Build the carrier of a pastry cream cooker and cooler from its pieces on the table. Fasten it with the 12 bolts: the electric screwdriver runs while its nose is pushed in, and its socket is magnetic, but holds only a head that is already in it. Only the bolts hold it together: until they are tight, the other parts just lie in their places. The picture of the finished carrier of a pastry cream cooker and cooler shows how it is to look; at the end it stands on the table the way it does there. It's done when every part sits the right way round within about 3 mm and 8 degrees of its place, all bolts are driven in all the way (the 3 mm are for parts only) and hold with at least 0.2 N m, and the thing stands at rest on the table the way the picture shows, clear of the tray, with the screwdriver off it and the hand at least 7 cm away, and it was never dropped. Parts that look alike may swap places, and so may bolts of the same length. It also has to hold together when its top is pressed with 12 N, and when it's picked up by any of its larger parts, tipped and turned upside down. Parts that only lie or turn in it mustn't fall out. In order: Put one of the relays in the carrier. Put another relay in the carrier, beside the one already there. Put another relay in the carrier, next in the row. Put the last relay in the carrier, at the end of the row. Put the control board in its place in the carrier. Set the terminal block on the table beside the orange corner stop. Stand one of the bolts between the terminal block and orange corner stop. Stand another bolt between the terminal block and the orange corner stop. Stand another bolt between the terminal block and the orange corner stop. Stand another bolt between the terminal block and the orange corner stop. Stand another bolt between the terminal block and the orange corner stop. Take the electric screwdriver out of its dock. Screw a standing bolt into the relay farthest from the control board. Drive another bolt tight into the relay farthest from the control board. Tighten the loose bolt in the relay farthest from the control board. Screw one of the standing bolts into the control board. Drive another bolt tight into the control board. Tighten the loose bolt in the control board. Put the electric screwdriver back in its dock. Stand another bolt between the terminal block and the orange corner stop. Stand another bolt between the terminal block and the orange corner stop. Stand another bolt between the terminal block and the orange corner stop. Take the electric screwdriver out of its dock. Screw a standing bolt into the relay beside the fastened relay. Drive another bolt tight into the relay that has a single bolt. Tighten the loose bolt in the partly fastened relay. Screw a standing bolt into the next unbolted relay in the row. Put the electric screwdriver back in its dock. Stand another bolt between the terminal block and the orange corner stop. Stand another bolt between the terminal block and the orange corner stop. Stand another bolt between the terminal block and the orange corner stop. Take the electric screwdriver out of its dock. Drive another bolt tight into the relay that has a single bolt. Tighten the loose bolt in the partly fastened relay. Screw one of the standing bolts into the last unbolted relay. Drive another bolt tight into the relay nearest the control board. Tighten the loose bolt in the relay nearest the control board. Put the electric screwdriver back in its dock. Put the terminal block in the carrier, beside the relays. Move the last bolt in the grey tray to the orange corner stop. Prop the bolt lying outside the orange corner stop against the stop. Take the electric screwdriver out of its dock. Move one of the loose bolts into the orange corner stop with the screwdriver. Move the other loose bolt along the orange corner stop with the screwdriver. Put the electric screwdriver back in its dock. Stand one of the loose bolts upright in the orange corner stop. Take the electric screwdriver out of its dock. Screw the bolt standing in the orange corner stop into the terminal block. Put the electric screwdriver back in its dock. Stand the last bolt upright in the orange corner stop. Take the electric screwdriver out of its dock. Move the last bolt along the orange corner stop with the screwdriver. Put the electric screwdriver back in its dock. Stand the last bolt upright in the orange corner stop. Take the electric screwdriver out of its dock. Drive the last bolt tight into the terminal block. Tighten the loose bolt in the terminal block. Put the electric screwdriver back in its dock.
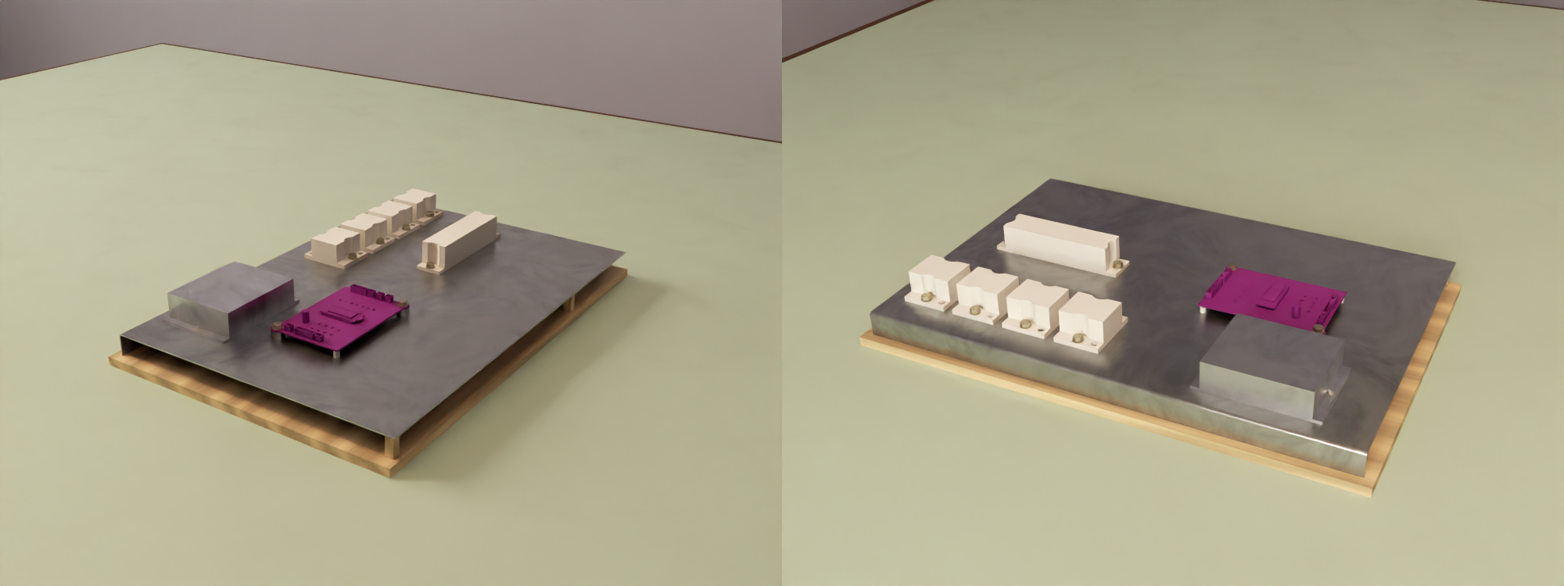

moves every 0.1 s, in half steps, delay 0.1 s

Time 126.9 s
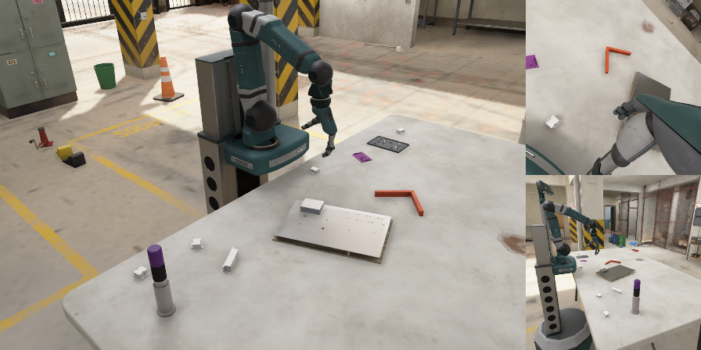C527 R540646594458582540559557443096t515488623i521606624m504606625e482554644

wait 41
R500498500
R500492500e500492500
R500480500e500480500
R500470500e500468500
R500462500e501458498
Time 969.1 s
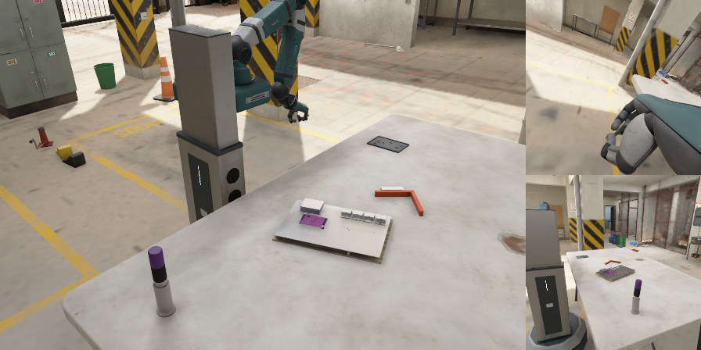C527 R537683731489595529593500537002t518534606i518559608m506544574e536549720

R499500499500500500500 B535500500
R499498499 B524500501
R499498499 B512500500
R500498497 B504500496
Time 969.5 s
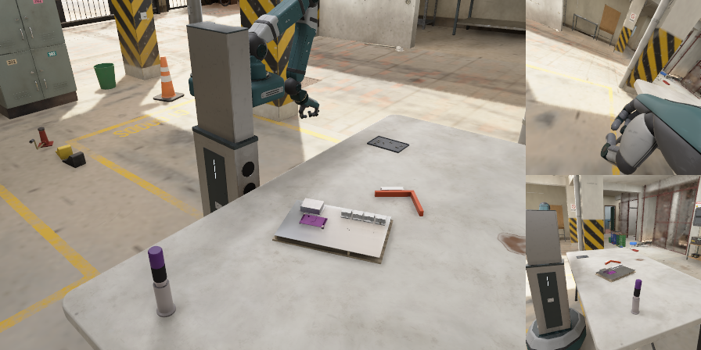C527 R547683740489595528593500537002t518534606i518559608m506544574e543549727

R506498492500502500500 B504500487
R514500486500506500500 B509499475
R522502480500510500500 B514499463
R525502476500510500500 B518499454
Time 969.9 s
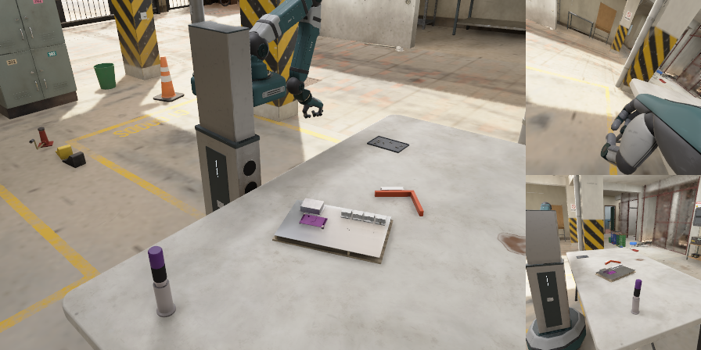C527 R553683738491595529595500531002t518534606i518559608m506544574e549549725

R520500475500510500500 B521499445
R519500477500508500500 B524498437
R515500479500508500500 B527498431
R512500482500506500500 B529498428
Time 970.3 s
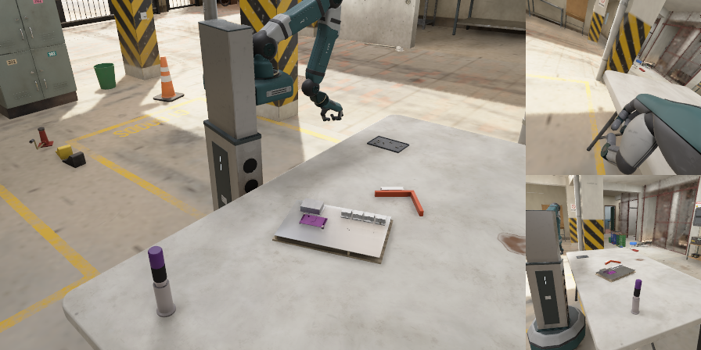C527 R575683724498595530600500508002t518534606i518559608m506544574e568549713

R507500483500504500500 B530498426
R505500487500504500500 B530497423
R504500491 B529497424
B528498428
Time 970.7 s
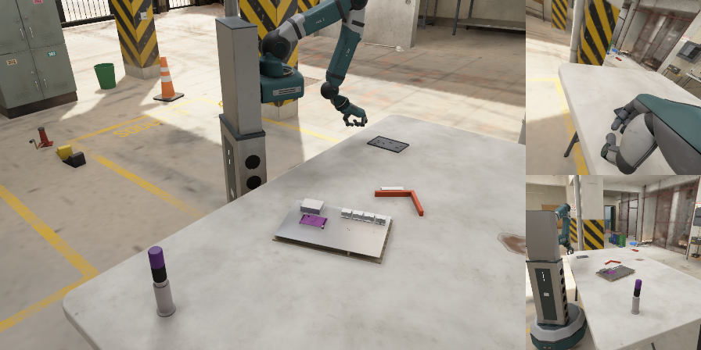C527 R601683701507595529597500477002t518534606i518559608m506544574e592549690

R497498503500498500500 B527498433
R498500510500496500500 B525498437
R500500512500496500500 B522498445
R498500516500494500500 B518499454
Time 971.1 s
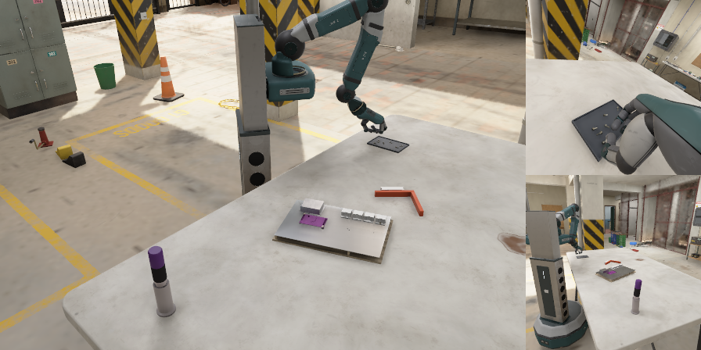C527 R613683686512595528592500461002t518534606i518559608m506544574e602549679

R498498524500492500500 B514499463
R498498528500492500500 B510499473
R499500530500492500500 B505499484
R499500532500490500500
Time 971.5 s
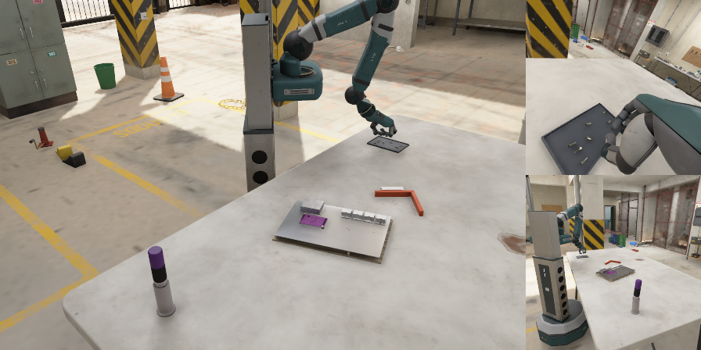C527 R620683679513595527590500456002t518534606i518559608m506544574e608548672

R497498530500490500500
R498498522
R500500514502496500500
hold
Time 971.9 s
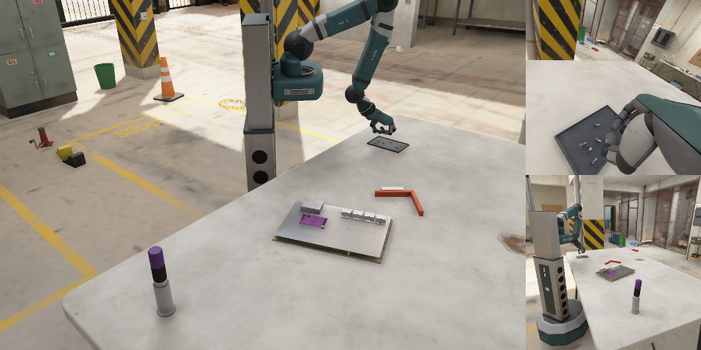C527 R620683684511595528592500461002t518534606i518559608m506544574e608548677

R500500504
hold
hold
hold
R500500502
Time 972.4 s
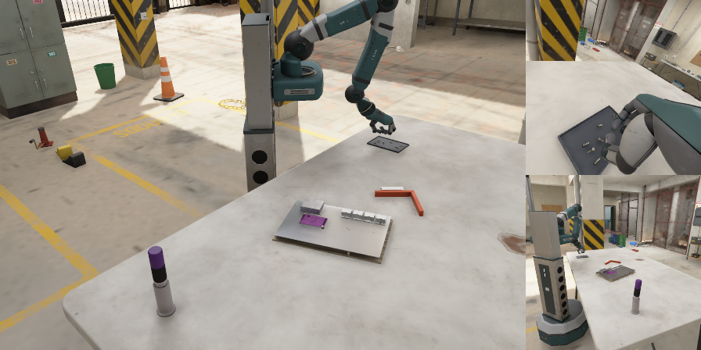C527 R620683685511595528592500461002t518534606i518559608m506544574e608548677

R500500500
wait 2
E510503
E532508
E564517
E596525
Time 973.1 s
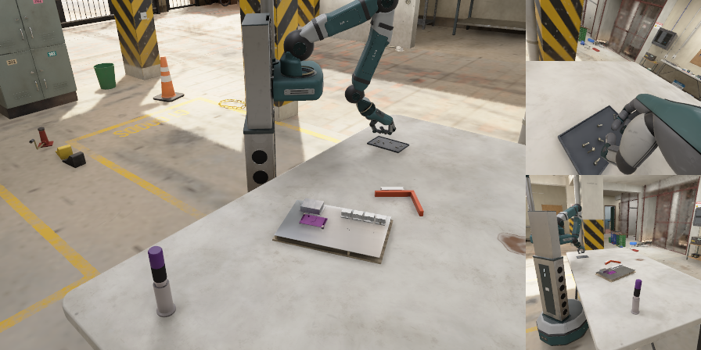C527 R620683684511595528592500461002t518534606i518559608m506544574e608549677

E623532
E641537
E648538
E643537
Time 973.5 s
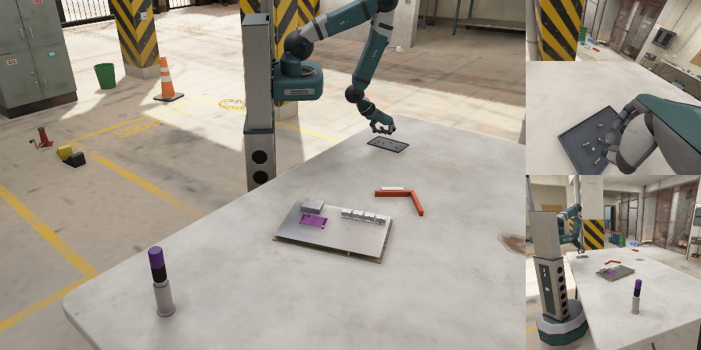C527 R620683684511595528592500461002t518534606i518559608m506544574e608548677

E627533
E601527
E568518
hold
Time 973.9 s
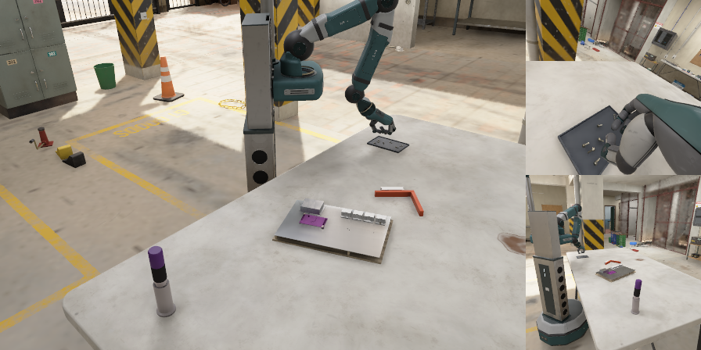C527 R620683684511595528592500461002t518534606i518559608m506544574e608548677

hold
hold
hold
hold
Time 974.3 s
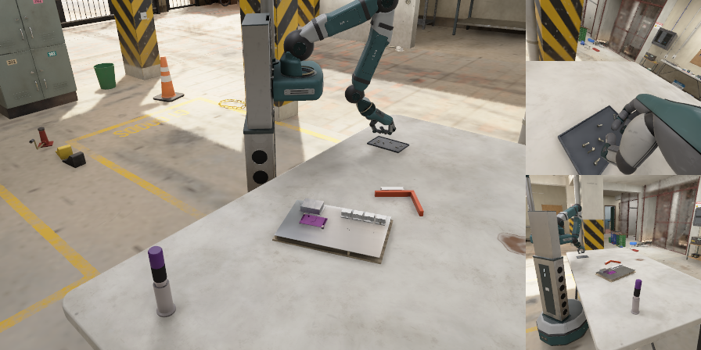C527 R620683684511595528592500461002t518534606i518559608m506544574e608549677

hold
hold
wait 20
R502510499
R507528502498496501500
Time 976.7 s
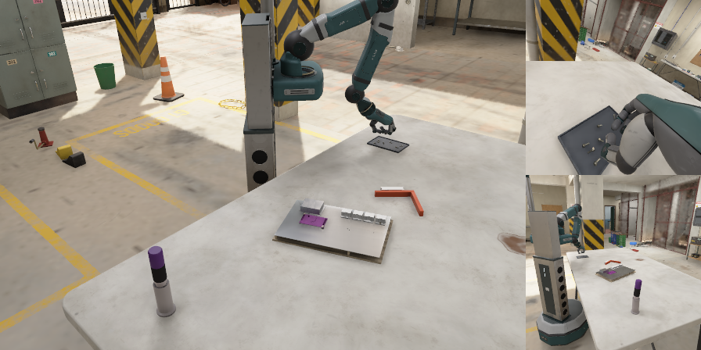C527 R620683684511595528592500461002t518534606i518559608m506544574e609548677

R510536503496494501500
R511534500
R506528500498498501500
R502522499
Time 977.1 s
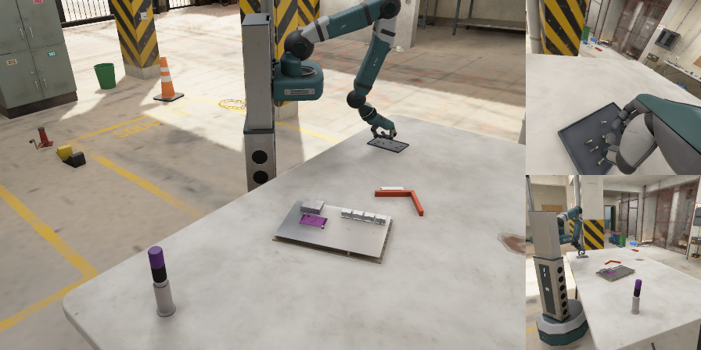C527 R622690685510596527593500464002t518534606i518559608m506544574e611555678

R502520499
R502518499
R502514499
R499512498
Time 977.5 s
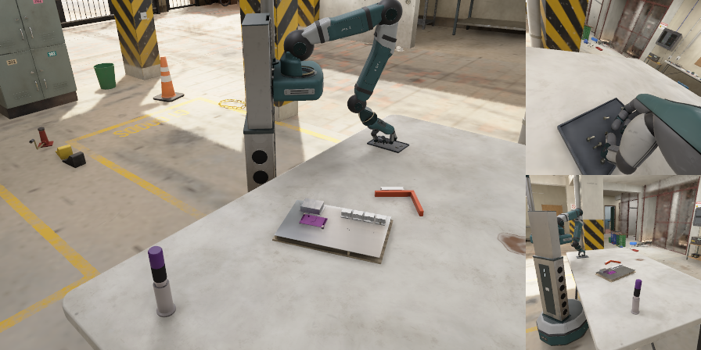C527 R623695685510596526593500464002t518534606i518559608m506544574e613561678

R499508498
R500504500
R500504500t499500500
hold
Rt499500501
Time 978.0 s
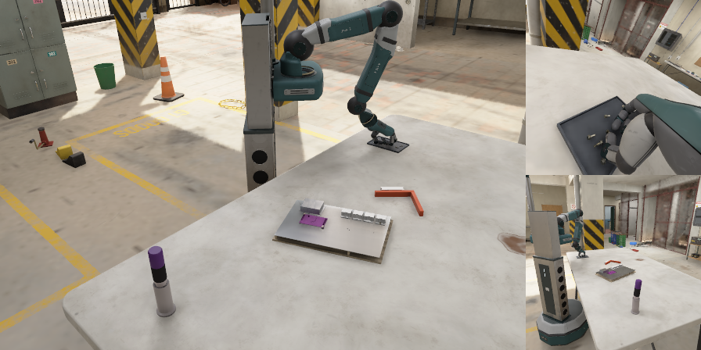C527 R623696685510596526593500464001t518535606i518559607m506544574e614561678

Ri500501501
hold
Rt499500501
hold
hold
hold
Rt498499501i499502501
hold
R500502500
hold
hold
Rt499498502
hold
hold
hold
hold
Ri500500501
hold
Rt500497502
hold
Rt500497501
hold
Ri499500500
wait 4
Rt500499501
hold
hold
hold
Ri500500499
Rt501499501
Rt500504501i500495500
R500502500t500504500
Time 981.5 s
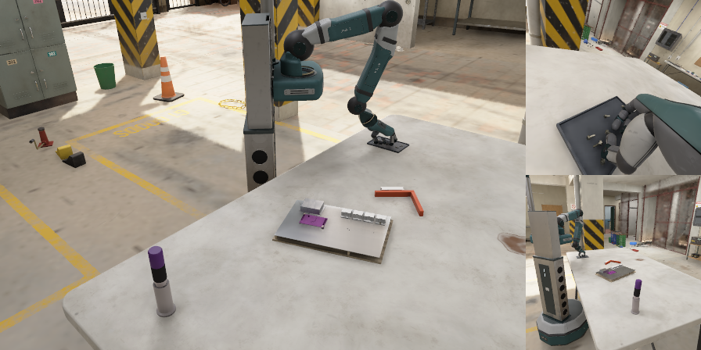C527 R623696684510596526593500464002t517535606i518559607m506544574e614561677

R500496500
Rt500502500i501495500
R500504500
Rt500502500
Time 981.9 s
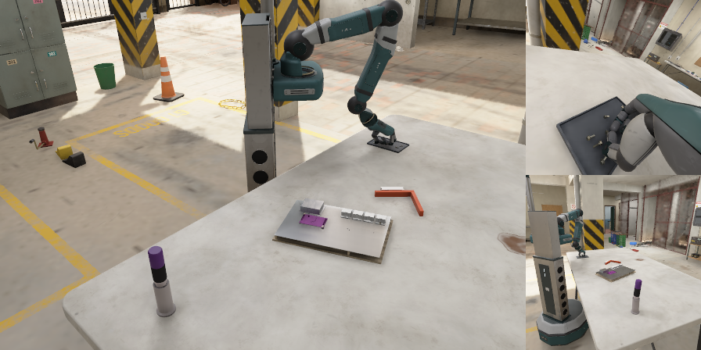C527 R623696684510596526593500464000t518538606i519554608m506544574e614561677

R500500500t500503500
Rt500499499i500499499
R500496500t500500499i500498498m500500498
R500492500m500500497
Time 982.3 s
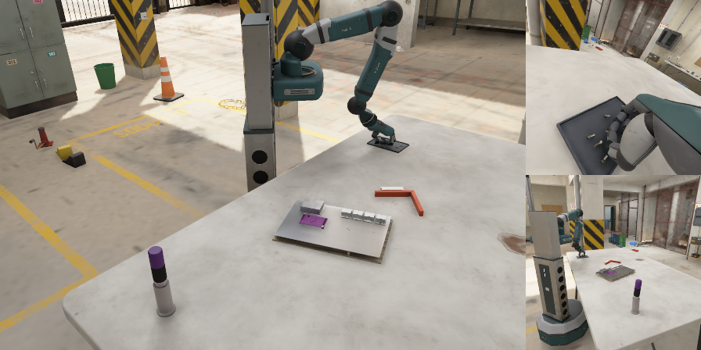C527 R623696684510596526593500464000t518539606i519552608m506544574e613561677

R500486500t500502499i500497499m500500497
R500482500m500500497
R500480500m500500497
R501480502
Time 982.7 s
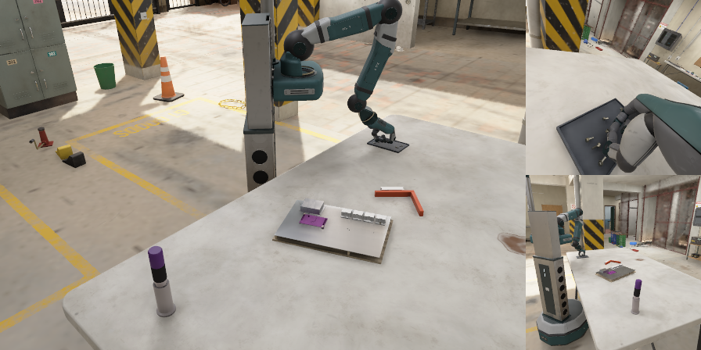C527 R623693684510596526593500464000t518538606i519551608m506544571e613558677

R501484502m500500498
R500490500
hold
hold
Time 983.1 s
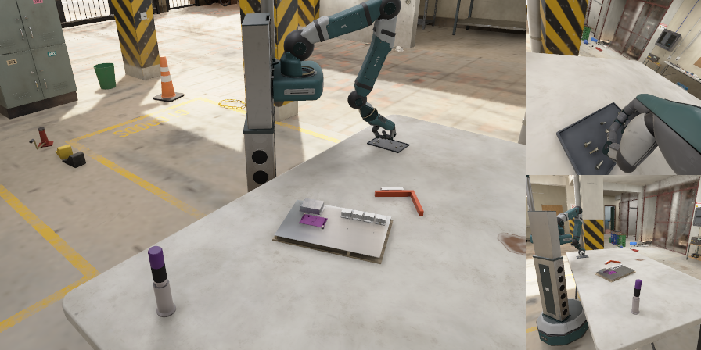C527 R623689685510596526593500464000t518538606i519551608m506544568e611554678

hold
hold
hold
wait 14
R505494490502504499500
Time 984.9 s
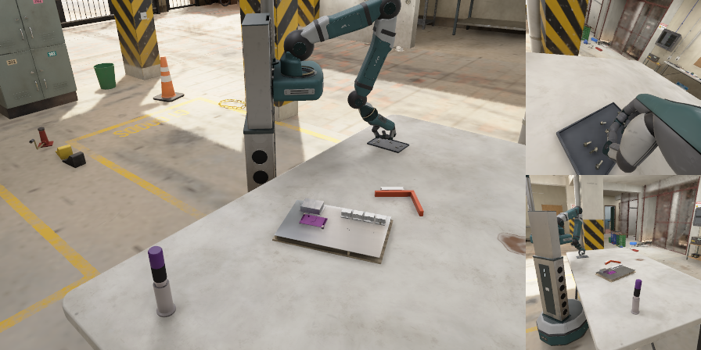C527 R623690685510596526593500464000t518538606i519551608m506544568e611554678

R511484471503512497500
R516476448505522496500
R521472425507532495500
R518474411507536495500
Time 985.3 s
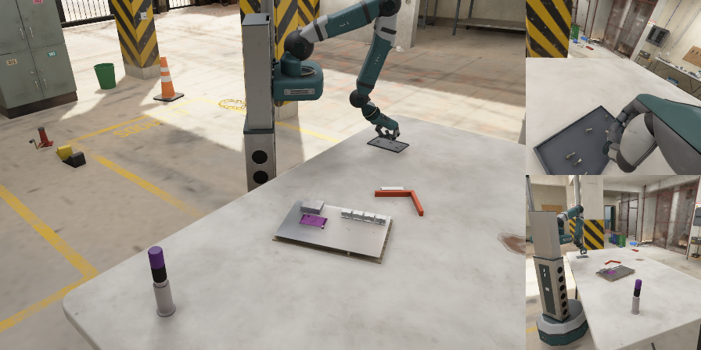C527 R626685674517595528586500450000t518538606i519551608m506544568e609550669

R513484404507536495500
R506492401506536494500
R501496400504536494500
R496498402504534494500
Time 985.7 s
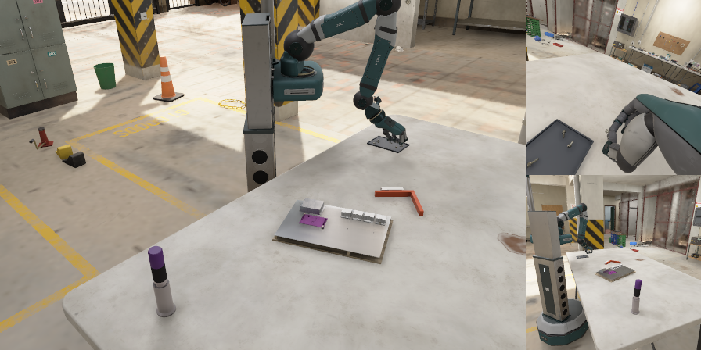C527 R629682654528592527570500428000t518538606i519551608m506544568e604548654

R493500401504534494500
R491502400504534494500
R486502399504532494500
R482500398502532495500
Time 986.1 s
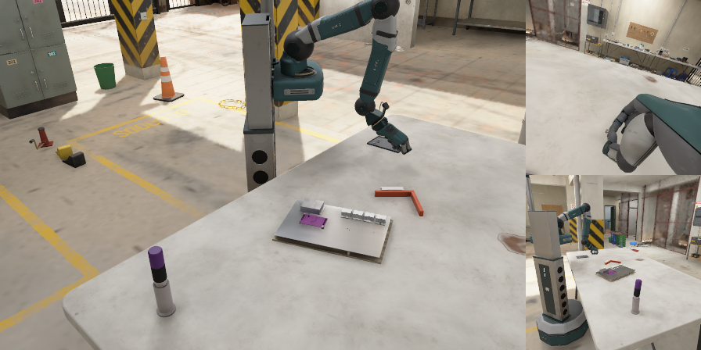C527 R628682633538590522550501413000t518538606i519551608m506544568e599549640

R480500401502532493500
R479500402502530493500
R479500402502530495500
R475502403502530495500
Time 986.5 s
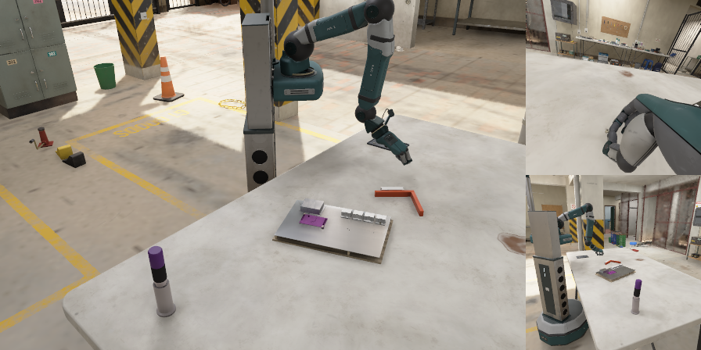C527 R624682612547587515529501404000t518538606i519551608m506544568e591550629

R470504407502528493500
R464508409502528493500
R457512413502528493500
R454516423500526494500
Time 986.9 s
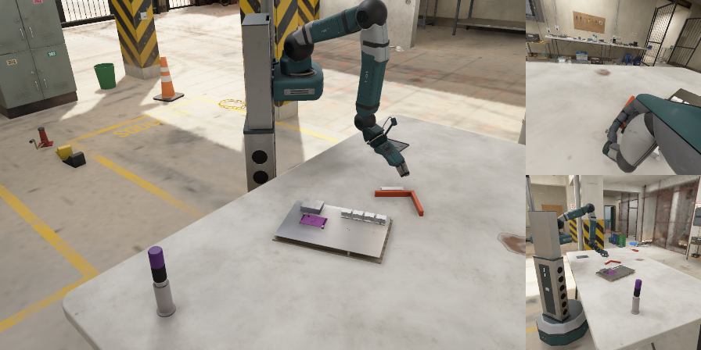C527 R618684592554584506508502400000t518538606i519551608m506544568e583553619

R459522436501520496500
R472524455499514496500
R484526478499508498500
R491522493
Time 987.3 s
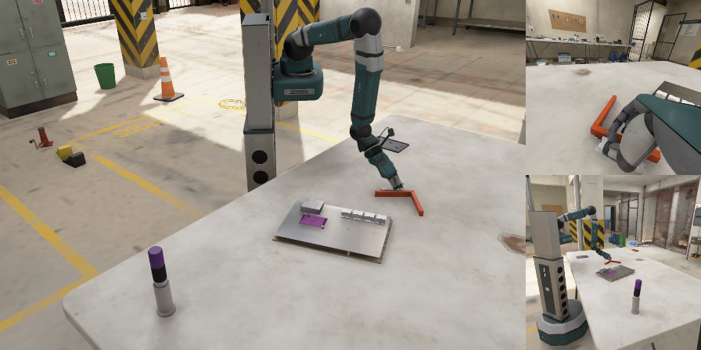C527 R612688583556583500497502400000t517538606i519551608m506544568e579557613

hold
hold
hold
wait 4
Rt500502500
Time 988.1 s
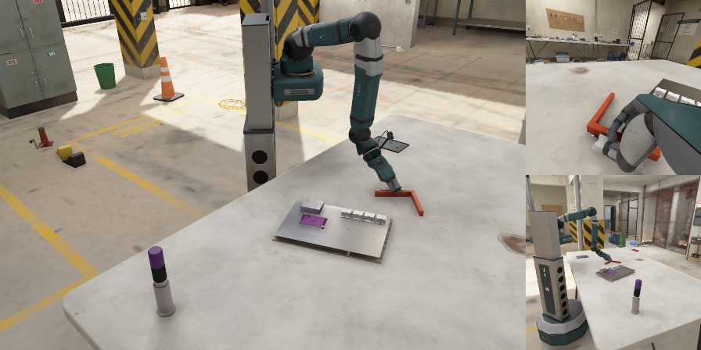C527 R611690582556583500496503400000t517538606i519551608m506544568e579560612

hold
hold
hold
hold
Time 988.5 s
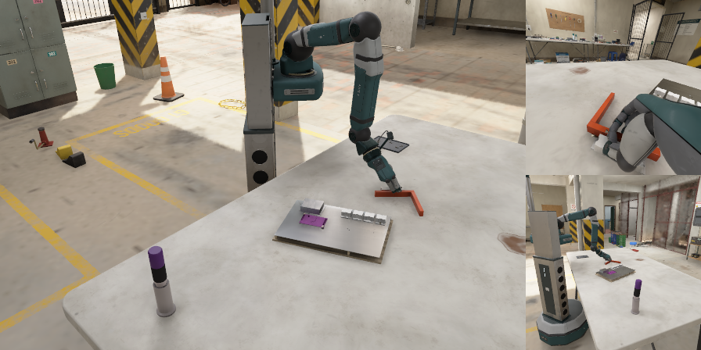C527 R611690582556583500497503400000t517539606i519551608m506544568e579560612

hold
hold
R500502500
R503504501
R504504501
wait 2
